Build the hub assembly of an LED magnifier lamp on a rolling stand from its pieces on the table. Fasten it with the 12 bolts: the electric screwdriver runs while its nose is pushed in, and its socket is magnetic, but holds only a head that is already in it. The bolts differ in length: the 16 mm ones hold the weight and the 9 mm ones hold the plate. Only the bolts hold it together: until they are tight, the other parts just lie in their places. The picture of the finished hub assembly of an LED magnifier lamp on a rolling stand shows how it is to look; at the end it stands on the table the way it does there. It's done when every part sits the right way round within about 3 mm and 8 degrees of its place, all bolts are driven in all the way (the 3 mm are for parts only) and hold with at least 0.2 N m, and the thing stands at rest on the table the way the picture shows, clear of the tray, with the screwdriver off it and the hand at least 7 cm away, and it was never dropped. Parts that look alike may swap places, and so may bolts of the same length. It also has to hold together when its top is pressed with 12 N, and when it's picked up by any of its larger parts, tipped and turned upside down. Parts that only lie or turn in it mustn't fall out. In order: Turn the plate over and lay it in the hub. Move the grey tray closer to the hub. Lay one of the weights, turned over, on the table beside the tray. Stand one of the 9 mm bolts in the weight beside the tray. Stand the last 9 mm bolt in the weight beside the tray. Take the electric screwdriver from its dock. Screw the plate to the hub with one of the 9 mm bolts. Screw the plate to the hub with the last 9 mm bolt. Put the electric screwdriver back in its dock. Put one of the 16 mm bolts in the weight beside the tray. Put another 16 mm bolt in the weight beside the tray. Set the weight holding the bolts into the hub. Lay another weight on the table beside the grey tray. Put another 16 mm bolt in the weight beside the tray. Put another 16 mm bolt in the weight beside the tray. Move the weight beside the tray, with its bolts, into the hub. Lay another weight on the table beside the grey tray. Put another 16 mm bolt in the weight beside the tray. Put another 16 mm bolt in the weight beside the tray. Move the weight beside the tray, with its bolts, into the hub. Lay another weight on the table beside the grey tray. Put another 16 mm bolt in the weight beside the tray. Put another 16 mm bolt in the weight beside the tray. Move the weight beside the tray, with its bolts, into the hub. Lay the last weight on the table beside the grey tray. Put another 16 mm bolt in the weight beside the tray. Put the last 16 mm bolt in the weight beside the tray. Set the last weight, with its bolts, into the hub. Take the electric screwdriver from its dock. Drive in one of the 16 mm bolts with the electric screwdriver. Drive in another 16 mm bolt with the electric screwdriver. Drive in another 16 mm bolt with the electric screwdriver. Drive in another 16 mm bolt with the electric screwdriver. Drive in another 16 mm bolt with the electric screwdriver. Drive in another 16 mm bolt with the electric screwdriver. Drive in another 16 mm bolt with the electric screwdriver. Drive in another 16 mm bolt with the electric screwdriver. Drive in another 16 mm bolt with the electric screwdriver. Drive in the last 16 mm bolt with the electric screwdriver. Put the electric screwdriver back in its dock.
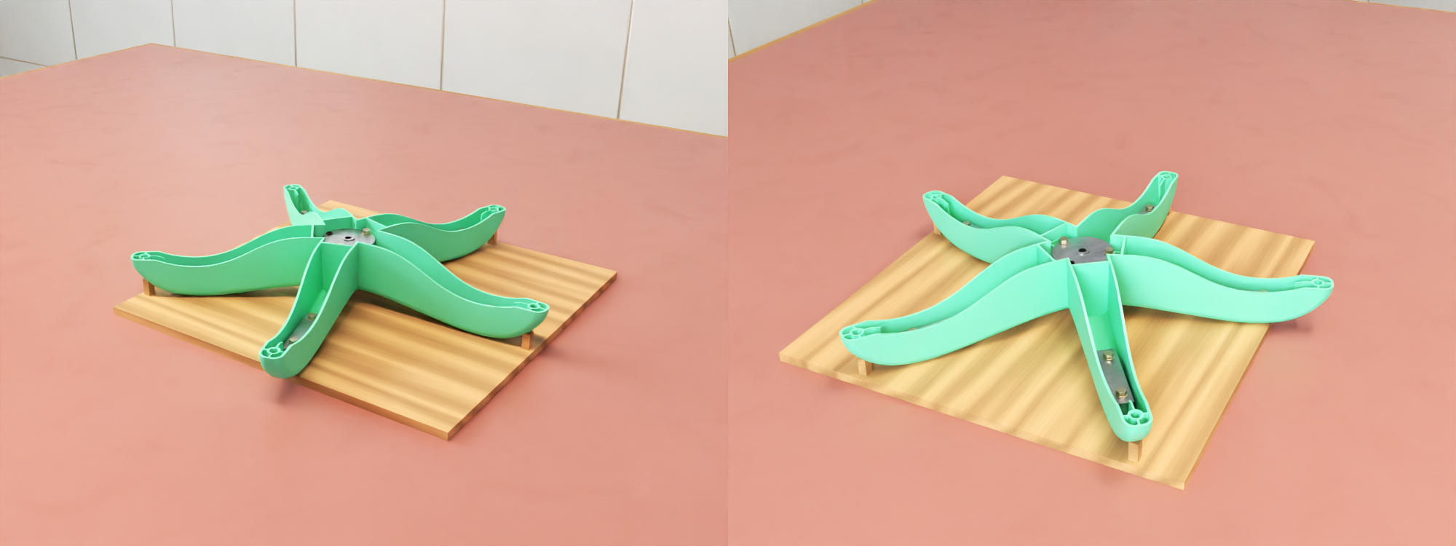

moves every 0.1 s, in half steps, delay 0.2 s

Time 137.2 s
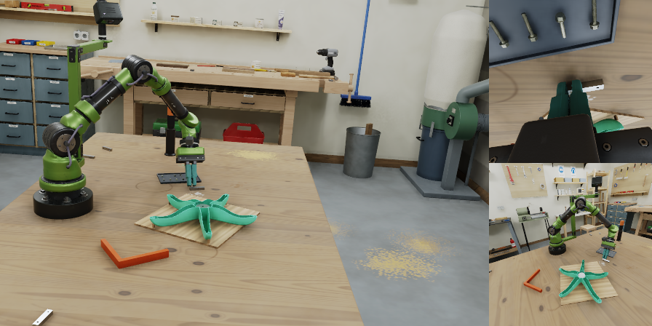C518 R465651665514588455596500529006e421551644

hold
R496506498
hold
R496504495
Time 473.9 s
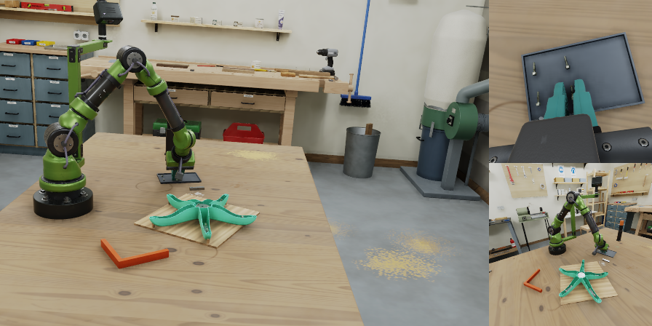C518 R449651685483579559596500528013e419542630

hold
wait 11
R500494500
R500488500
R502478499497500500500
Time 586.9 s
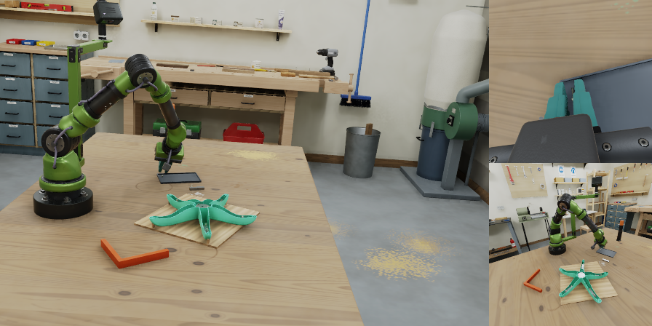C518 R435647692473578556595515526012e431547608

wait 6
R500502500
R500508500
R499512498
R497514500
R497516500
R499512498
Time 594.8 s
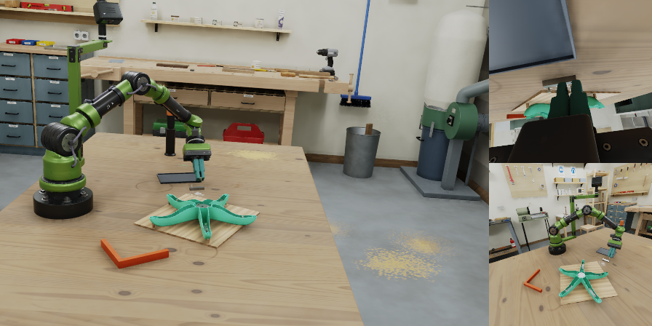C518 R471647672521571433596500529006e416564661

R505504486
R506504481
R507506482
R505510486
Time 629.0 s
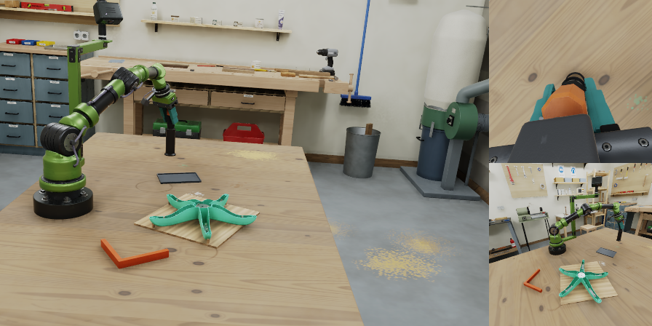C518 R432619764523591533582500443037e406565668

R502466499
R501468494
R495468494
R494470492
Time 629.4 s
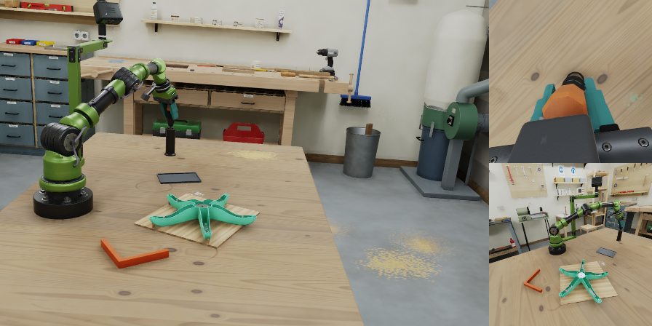C518 R432613764523591533582500443036e406565668

R493470490
R492470489
R492474486
R487476482
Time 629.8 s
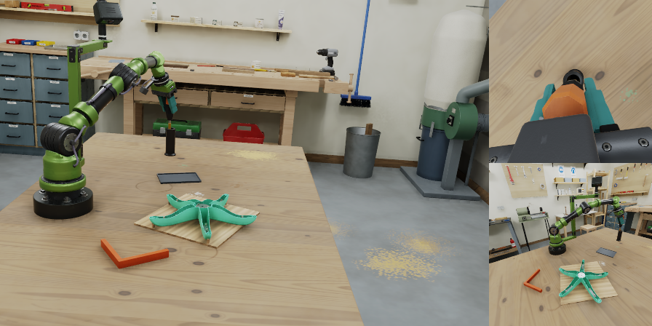C518 R431606762524591534582499443036e405561667

R486480478
R485480476
R485482476
R484486475e504480479
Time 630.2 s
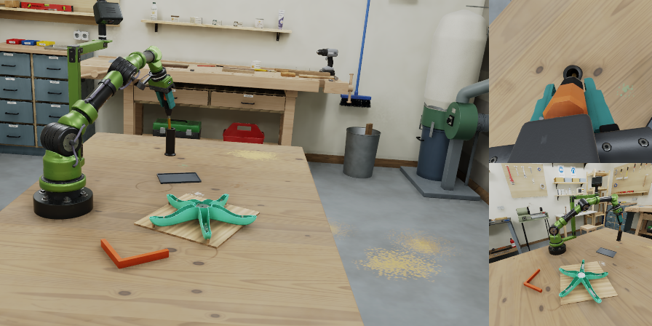C518 R429601759524591535582500443036e405556663

R483486478
R486482481
R488478484
R490476487
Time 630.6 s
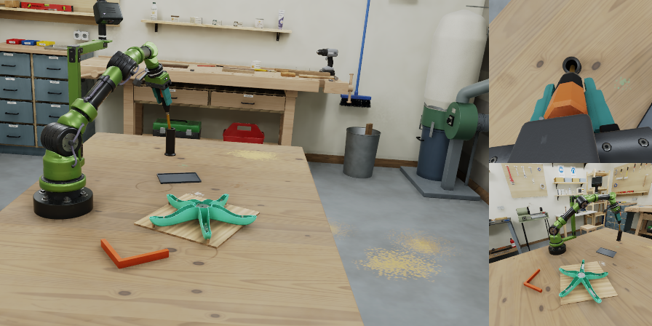C518 R426597755525590535582499443036e405550657

R492474489
R492474489
R493480490
R499484496
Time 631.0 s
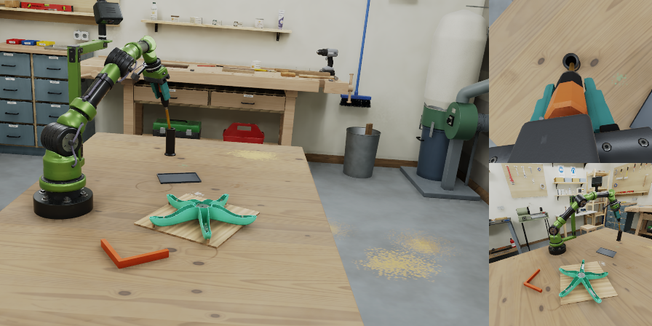C518 R425592753524591534582500443036e404548656

hold
hold
hold
hold
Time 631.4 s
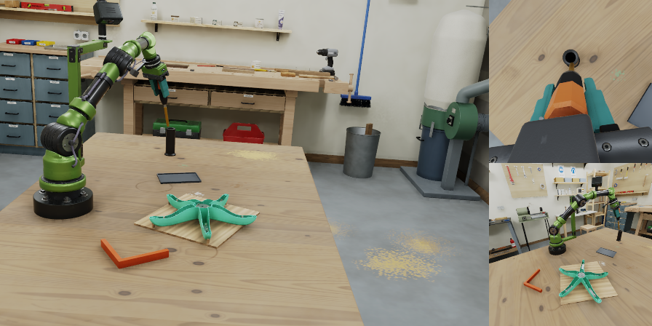C518 R424589752523591533582500443036e403547656

hold
hold
R500498500500500500490
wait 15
R502498499
R506496491
R513494480
R525490464
R536490445498500501500
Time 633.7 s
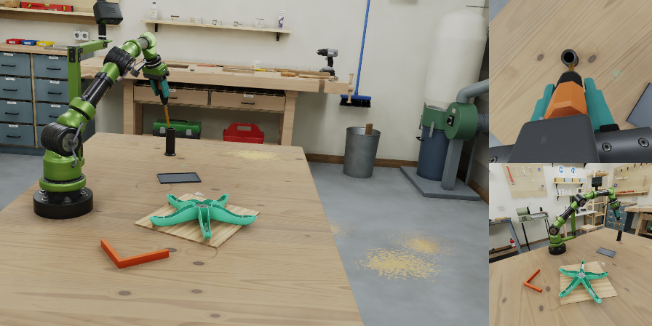C518 R425589750523591533582500443036e404547655

R543490430497500502500
R545490424497500502500
R546490418497500502500
R542492416497500502500e508472431
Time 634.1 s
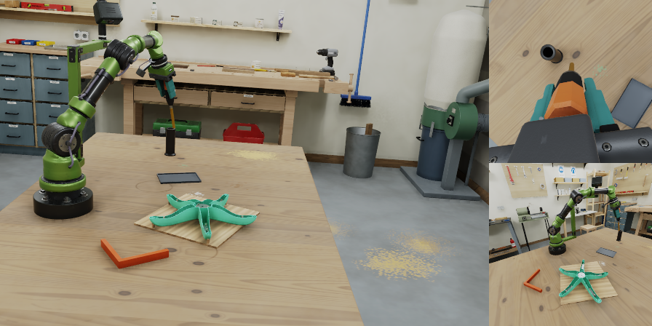C518 R433587738522592532582500443036e407541644

R538494414497500502500
R535496414495500504500
R532496413
R530498410496500501500
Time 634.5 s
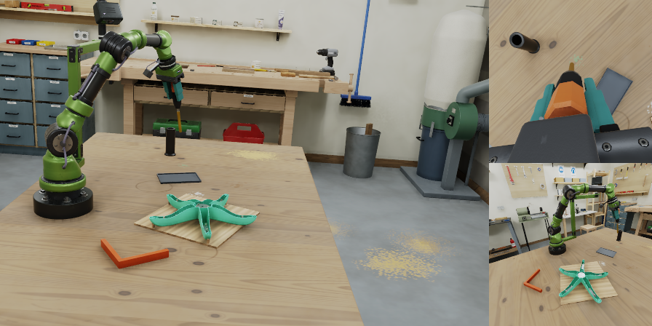C518 R444586716520593530582500443036e408532625

R528498407494500502500
R524498409495500504500
R523500410497500502500
R523502410495500504500
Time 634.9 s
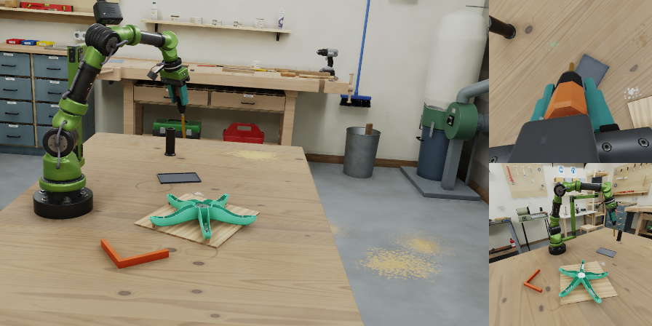C518 R449586699519594527582500443036e402528616

R528504414495500504500
R533506418494500502500
R541508422494502502500
R545512424495502504500
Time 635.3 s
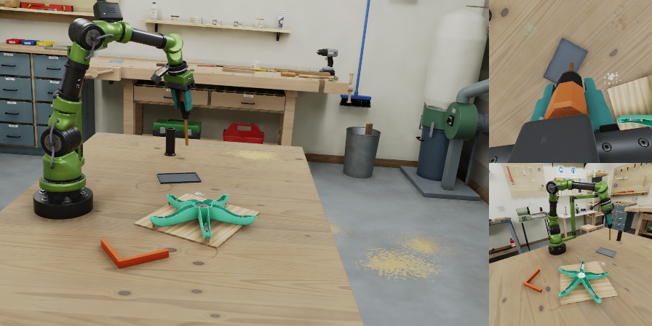C518 R455587679517596524583500444036e393525609

R544514422495500504500e516504478
R538516421495500504500
R526518418495500504500
R511520414495500504500
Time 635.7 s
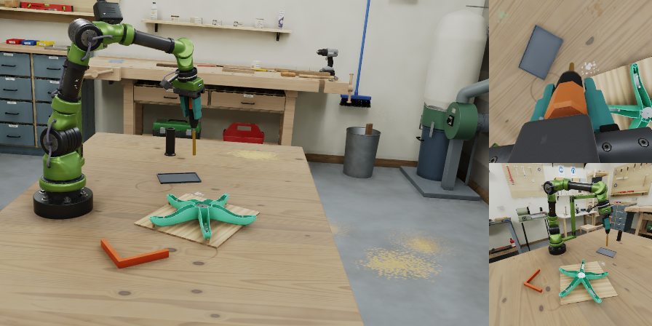C518 R464590662514597521582500443036e393525605

R498520411496500501500
R488520414496500501500
R480522417495500504500
R474524419495500504500
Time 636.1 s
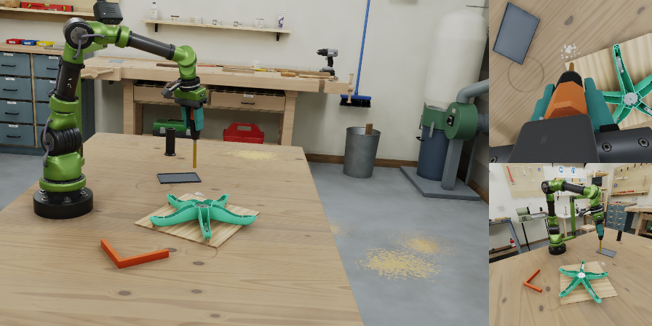C518 R466595643512598518582500443036e389524603

R472528426495500504500
R475530434495500504500
R480532450
R485530464
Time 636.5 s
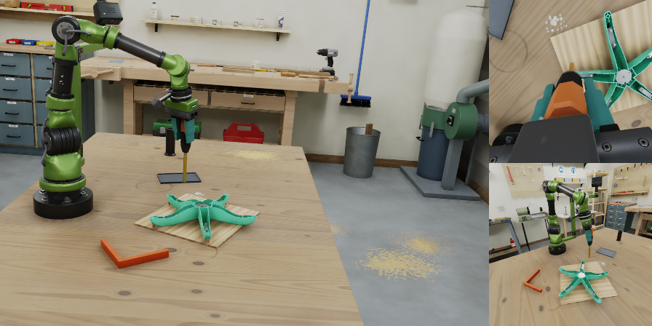C518 R460601625510598514582500443036e381523607

R491522482498500501500
R498512494
R500506500
hold
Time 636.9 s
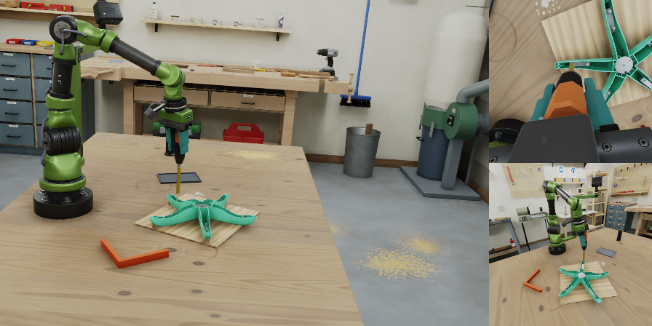C518 R457607619509599513582500443036e380522608

R500498500
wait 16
R500500500
R500506497
R499508496
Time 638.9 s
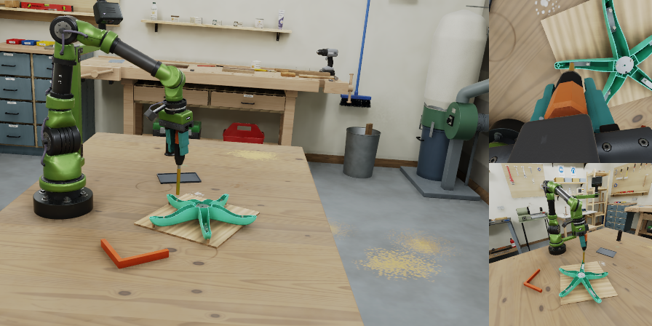C518 R458608619509599513582500443036e380522608

R496508495
R498508497
R499508498
R500504500
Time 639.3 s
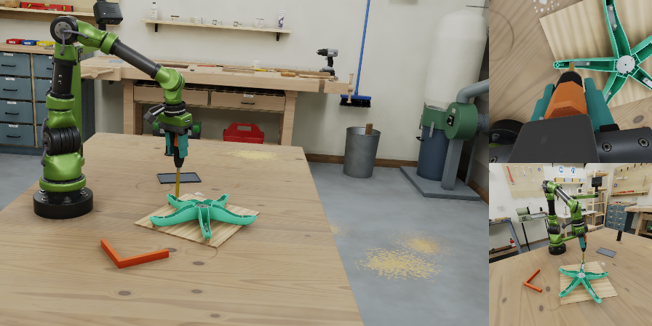C518 R457610618508599513582500443036e381523607

R500502500
R500502500
R500506500
R500508500
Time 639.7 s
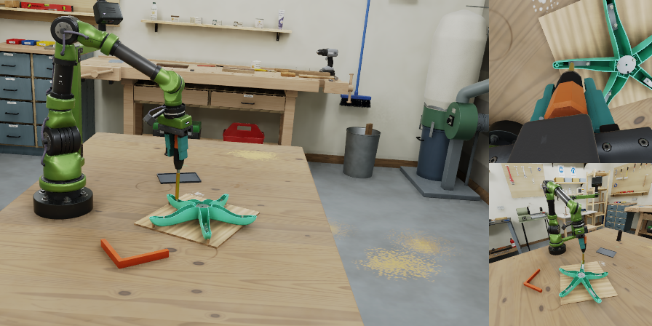C518 R457611618509599513582500443036e381523607

R500508500
R496510498
R496510498
hold
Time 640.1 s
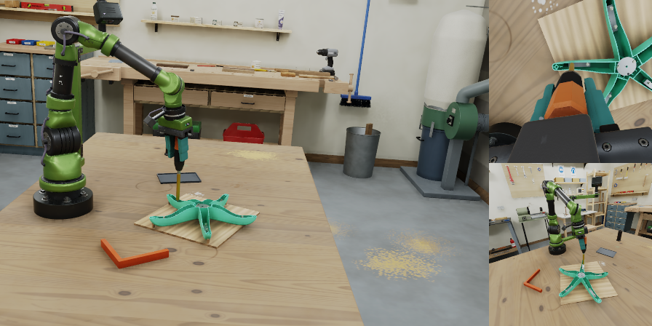C518 R457612618509599514582500443036e382523606

R497508500
R497510500
hold
R496508498498500501500
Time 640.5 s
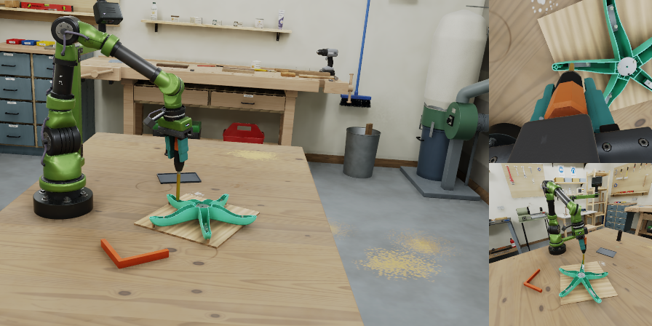C518 R457613618509599514582500443036e382523606

hold
R495508496
R495510496
R496510498
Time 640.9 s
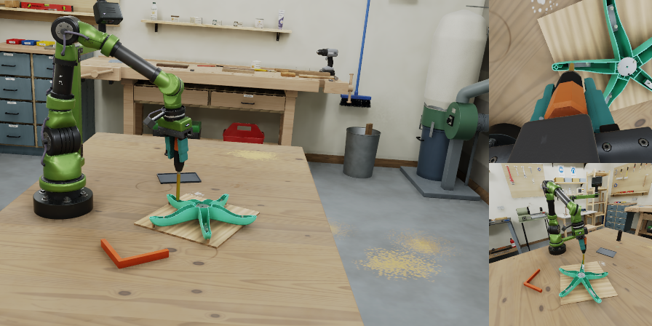C518 R457613618510599514582500443036e382523606

hold
R496512498
hold
R500498500500500500500
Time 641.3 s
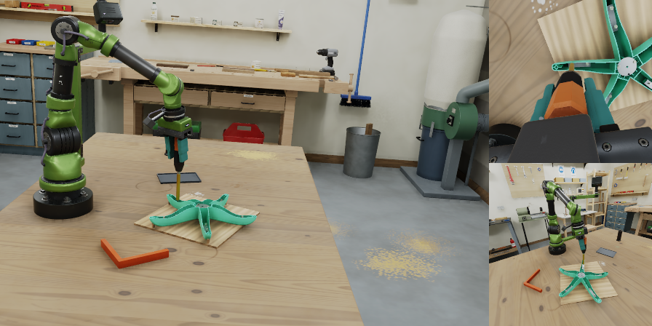C518 R457613618510599514582500443036e382523606

R497498500498500501500
hold
hold
hold
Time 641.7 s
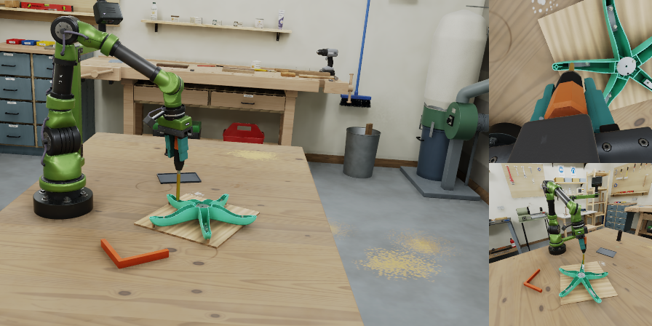C518 R457612618510599514582500443036e381523607

hold
hold
hold
R496504498
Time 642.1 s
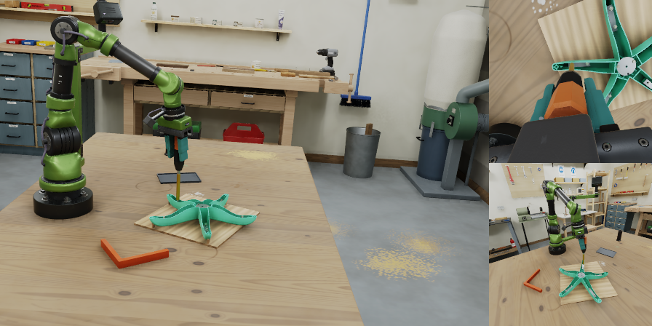C518 R457612618510599514582500443036e381523607

R496506498
hold
R496506498
R495506496
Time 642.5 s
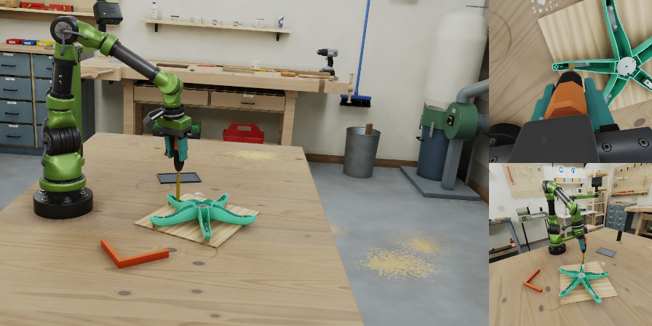C518 R457612618510599514582499443036e381523607

hold
hold
hold
hold
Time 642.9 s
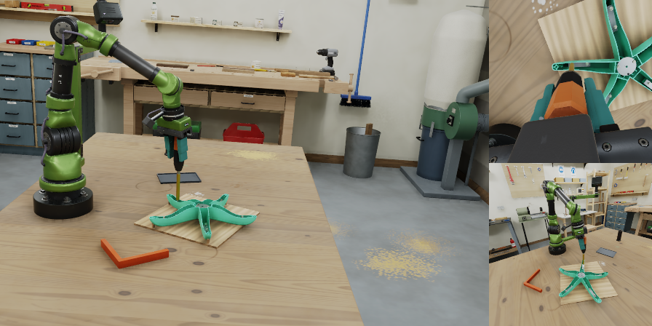C518 R457612618510598514583499444036e381523607

hold
hold
hold
hold
R495508496
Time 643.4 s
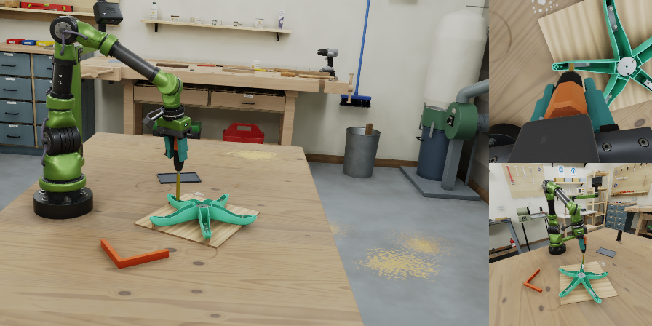C518 R457612618510598514583499444036e381523607

R495512496
R495512496
R496512495
R496514498
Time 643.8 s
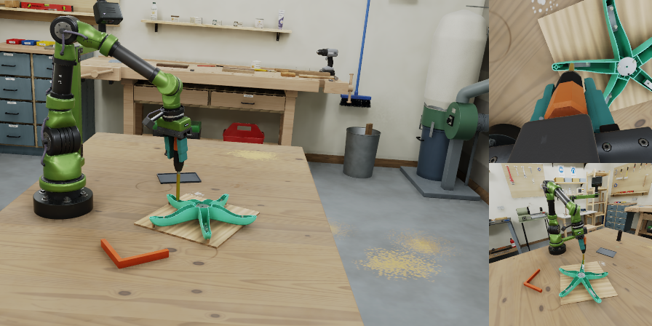C518 R457613618511598514583499444036e381523607

hold
R494514499
R492514499
hold
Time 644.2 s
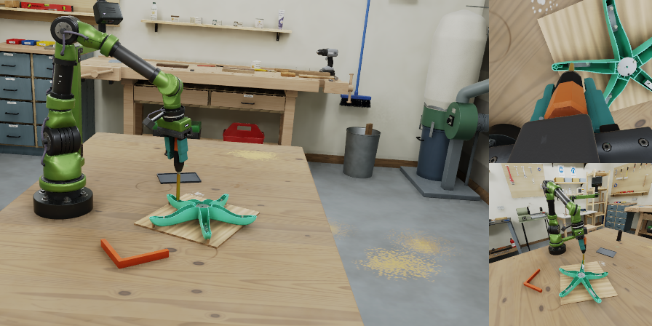C518 R457613618510598514582500443036e381523607

R492514496
hold
R494514495496500505500
R495514494
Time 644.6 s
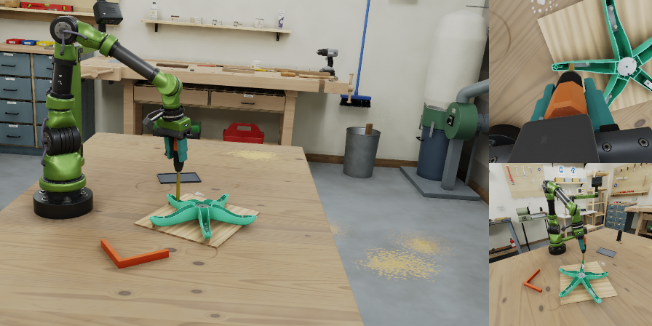C518 R457613618511598514582499443036e381523607

hold
hold
R492516496
hold
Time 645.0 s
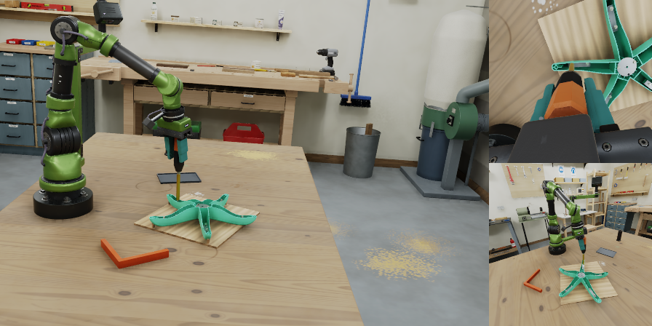C518 R457613618510598515583500444036e381523607

hold
hold
hold
R493518498
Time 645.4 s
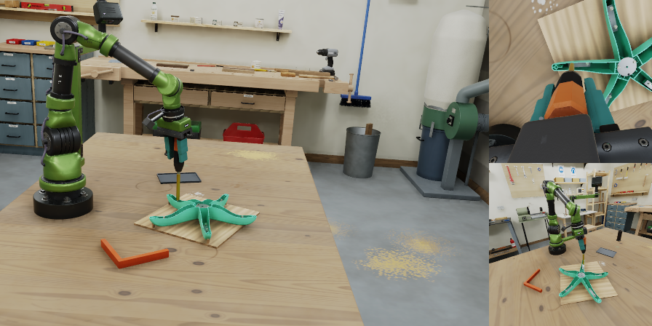C518 R457613618511598515583500444036e381523607

hold
R492518496
hold
hold
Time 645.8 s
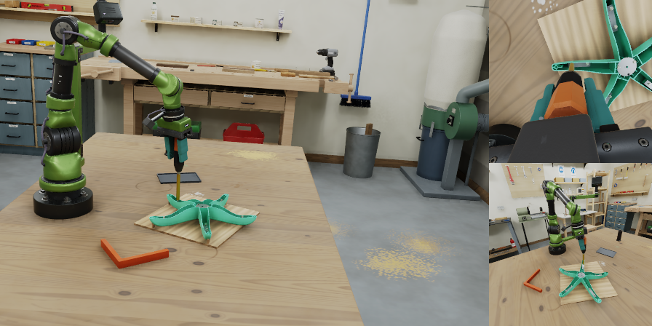C518 R457613618510598514583500444036e381523607

hold
hold
hold
hold
